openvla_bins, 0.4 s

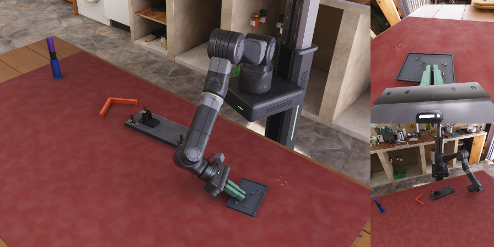R 183 236 1302, 81 58 10, -30 56 -77, 7. Base. Camera 971, 0 -81 -59

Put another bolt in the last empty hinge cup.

127 126 127 128 128 128 0 128 128 128
